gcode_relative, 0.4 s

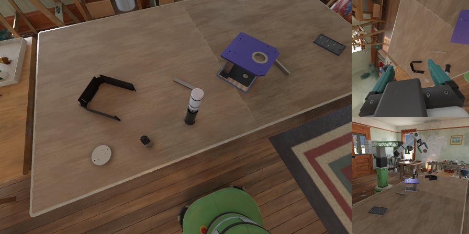R 903 -125 550, 44 36 -83, -59 -58 -56, 90. Base. Head -20 68. Camera 495 176 525, 34 -13 -93, -34 -94 0

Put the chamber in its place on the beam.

G91 G1 X-28.4 Y86.1 Z-18.5 A-6.3 B1.8 C6.4 S90.0
